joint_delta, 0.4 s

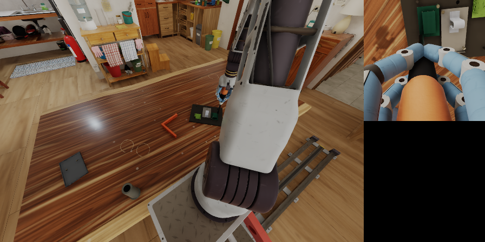R joints 49 31 113 3 37 -92, 617 -378 908, 2 2 -100, 75 66 2, 0, tips 20 -6 145, 18 5 146, -18 4 145, -18 -9 146. Torso joints 412. Base. Head -34 50. Camera 275 147 1378, 53 -36 -77, -56 -83 0

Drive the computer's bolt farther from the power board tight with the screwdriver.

R501503502502493497501t499509496i500485492m500487493r500516492
